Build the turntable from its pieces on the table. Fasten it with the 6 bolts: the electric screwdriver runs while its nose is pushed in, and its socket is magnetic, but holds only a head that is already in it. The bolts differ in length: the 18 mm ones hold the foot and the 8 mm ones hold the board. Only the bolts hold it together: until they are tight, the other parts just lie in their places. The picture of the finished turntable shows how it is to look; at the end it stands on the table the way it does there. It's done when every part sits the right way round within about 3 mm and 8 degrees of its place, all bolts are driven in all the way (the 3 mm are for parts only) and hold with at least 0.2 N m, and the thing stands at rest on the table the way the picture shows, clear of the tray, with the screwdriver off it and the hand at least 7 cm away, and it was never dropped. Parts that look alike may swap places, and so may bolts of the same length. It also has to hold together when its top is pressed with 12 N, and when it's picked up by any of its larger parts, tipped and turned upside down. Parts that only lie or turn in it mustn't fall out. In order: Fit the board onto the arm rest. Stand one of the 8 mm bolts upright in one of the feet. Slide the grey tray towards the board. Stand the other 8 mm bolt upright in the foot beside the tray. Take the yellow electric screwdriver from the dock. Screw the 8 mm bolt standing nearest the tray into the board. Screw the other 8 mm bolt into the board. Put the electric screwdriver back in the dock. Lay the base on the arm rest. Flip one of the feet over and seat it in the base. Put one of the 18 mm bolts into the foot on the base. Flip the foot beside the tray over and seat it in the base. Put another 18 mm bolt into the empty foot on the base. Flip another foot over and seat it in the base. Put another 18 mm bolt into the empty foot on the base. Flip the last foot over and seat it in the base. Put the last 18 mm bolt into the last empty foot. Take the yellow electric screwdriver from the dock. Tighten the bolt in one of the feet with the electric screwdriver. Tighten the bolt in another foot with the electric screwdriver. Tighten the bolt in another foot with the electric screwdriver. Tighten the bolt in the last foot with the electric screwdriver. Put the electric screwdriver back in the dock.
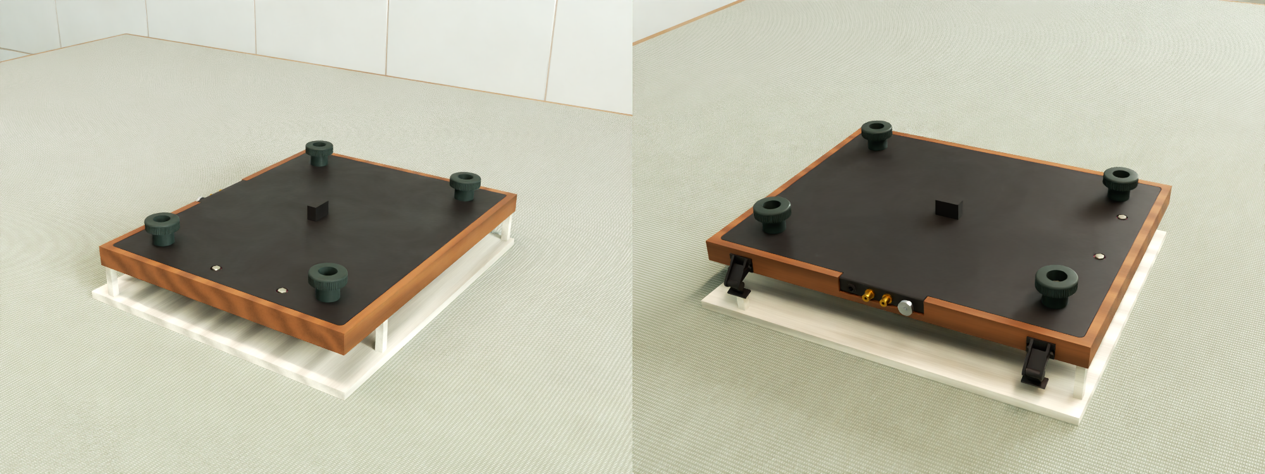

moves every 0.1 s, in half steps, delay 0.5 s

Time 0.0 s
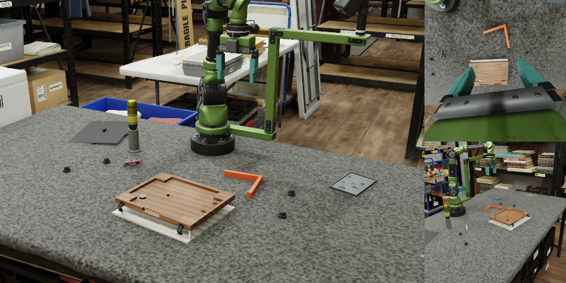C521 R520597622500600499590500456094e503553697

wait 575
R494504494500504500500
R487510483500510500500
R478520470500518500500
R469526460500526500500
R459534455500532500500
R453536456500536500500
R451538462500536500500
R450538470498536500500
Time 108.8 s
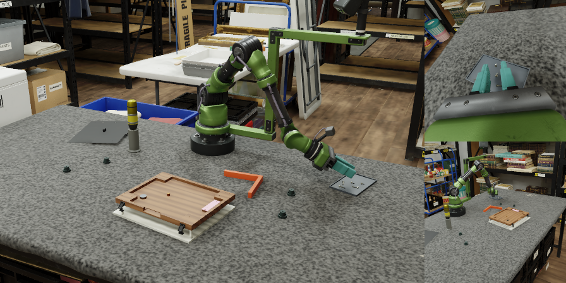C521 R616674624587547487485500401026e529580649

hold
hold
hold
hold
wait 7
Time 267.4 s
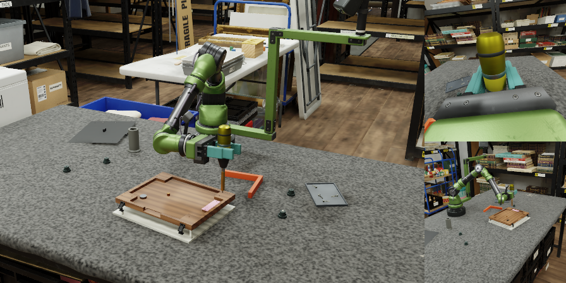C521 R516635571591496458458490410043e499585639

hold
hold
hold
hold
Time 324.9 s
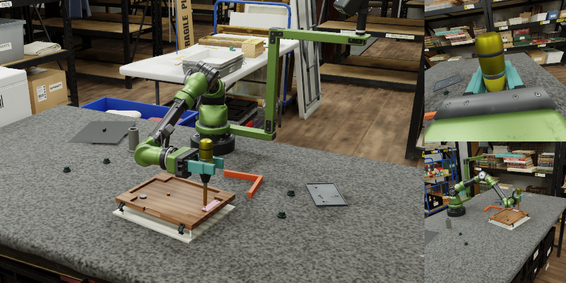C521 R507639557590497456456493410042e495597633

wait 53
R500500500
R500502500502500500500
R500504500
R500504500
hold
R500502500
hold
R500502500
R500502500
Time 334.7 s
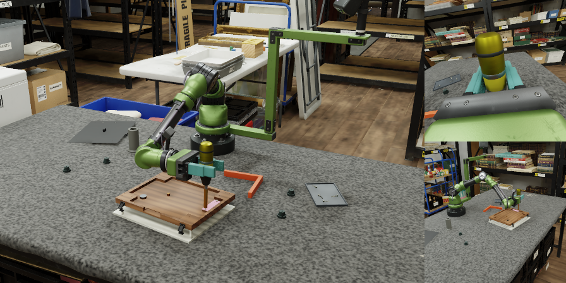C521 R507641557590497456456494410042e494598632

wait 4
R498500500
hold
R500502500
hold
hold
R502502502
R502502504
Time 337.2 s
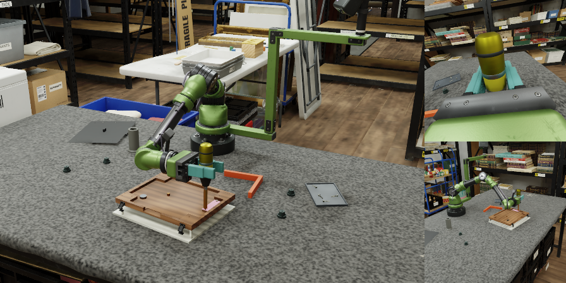C521 R507642558590497456456494410042e494598632

hold
hold
hold
hold
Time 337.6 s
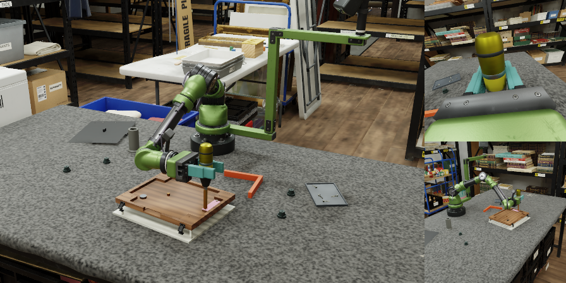C521 R507642558590496456456494410042e494598632

R500508500
hold
hold
R500508502
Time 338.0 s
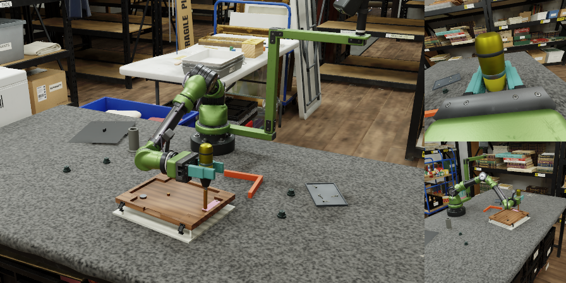C521 R507642558590497456456494410042e494599632

R498508502
hold
hold
hold
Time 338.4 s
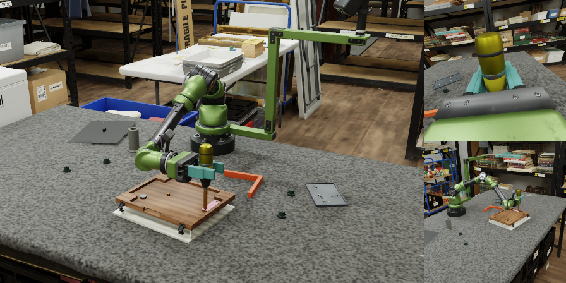C521 R507643558590497456456494410042e494599632

hold
R500508502
hold
hold
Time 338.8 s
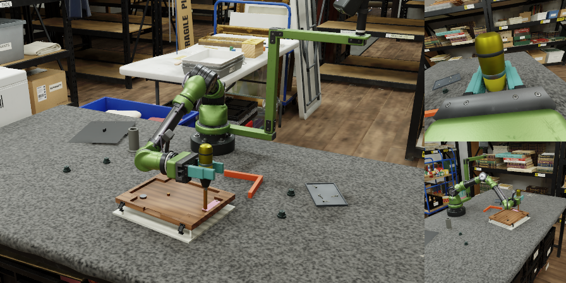C521 R506643558590496456456494410042e494599632

hold
hold
hold
hold
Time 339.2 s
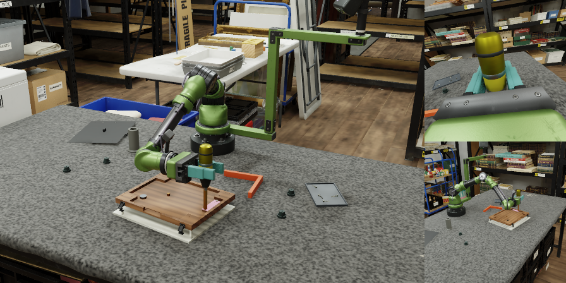C521 R506643558590496456456494410042e494599632

hold
hold
R500508502
hold
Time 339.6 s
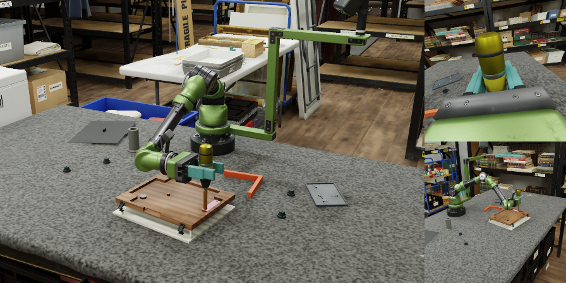C521 R507643558590496456456494410042e494599632

hold
hold
hold
hold
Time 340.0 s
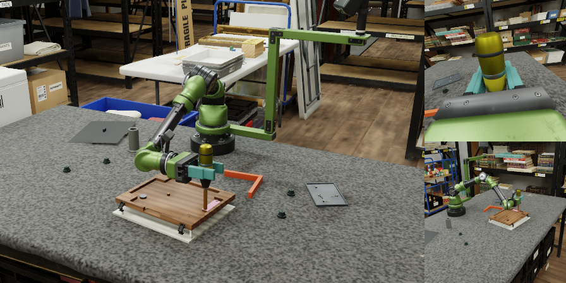C521 R507643558590496456456494410042e494599632

hold
hold
hold
hold
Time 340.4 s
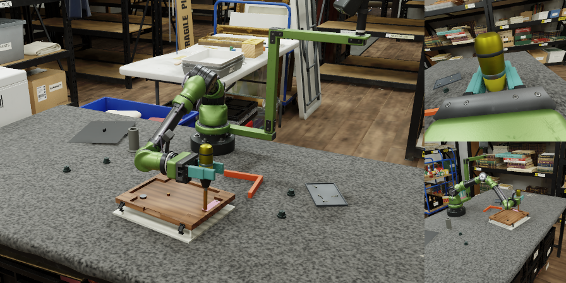C521 R507643558590496457456494410042e493599632

hold
R500502500
R500498500
R500498502500496502500
R500498502500492500500
R500498502500492500500
R500496502
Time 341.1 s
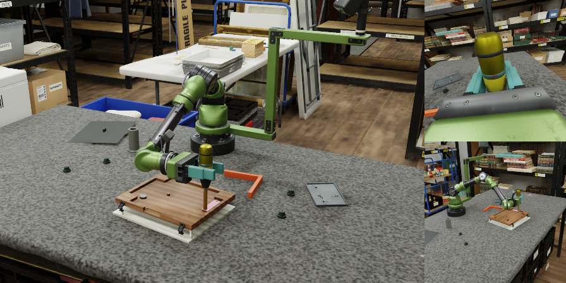C521 R507643558590496456456494410042e494599632

R500494500500498502500
R500490500500498500500
hold
hold
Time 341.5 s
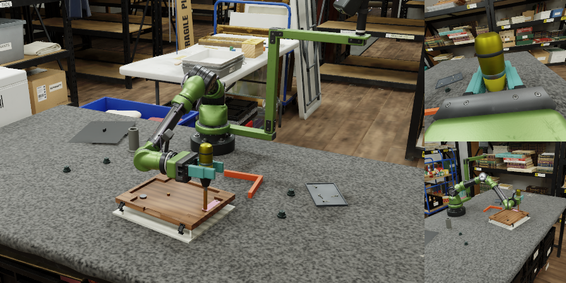C521 R507642558592497460460495409042e492600632

hold
hold
hold
hold
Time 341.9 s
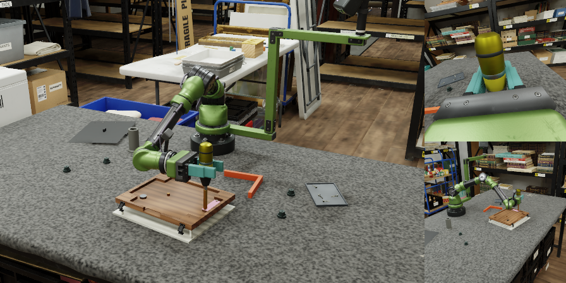C521 R507641558592497461461494408042e492600632

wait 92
R500490502
R502474504500500502500e510484505
R501460518501494508500
R501456538501488516500
R497466560500484524500
R498478576500480530500
R491488586502478532500
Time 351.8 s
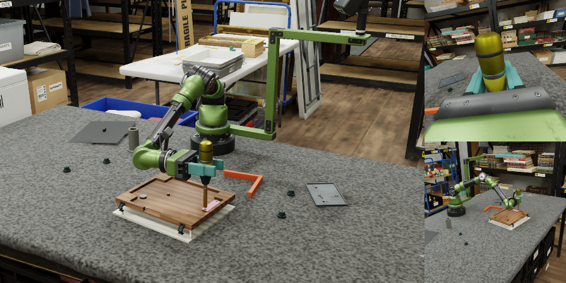C521 R507639559592497461461494408042e493598633

R481494591502478532500
R467498596500476530500
R452500599500474526500
R443502594502476522500
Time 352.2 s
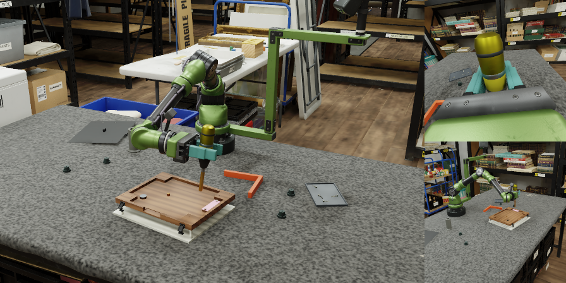C521 R507632568595510469470490405042e494589637

R439502584503478518500
R447502568501482514500e476486522
R458502551501486510500
R469502540501490508500
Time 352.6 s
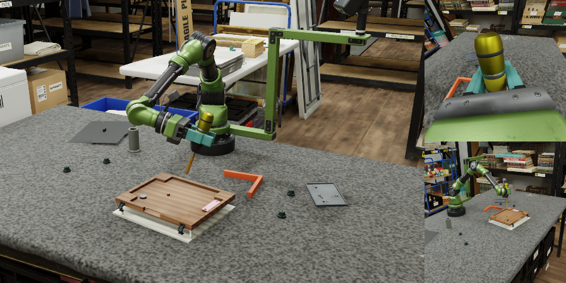C521 R500631590593533486491485402042e490574650

R471502534502490506500
R465504539504488506500
R452506552503486508500
R443506568503482510500
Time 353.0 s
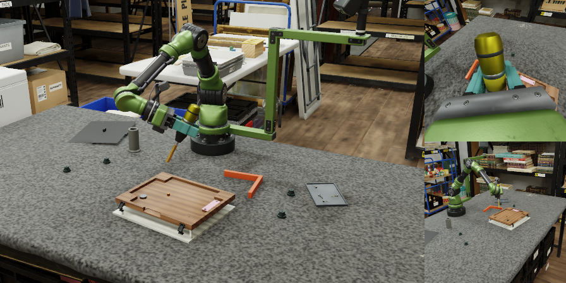C521 R489632605590543498505486401042e485571655

R438506581503476510500
R437508587505474508500
R441508588507474509500
R454506579508476507500
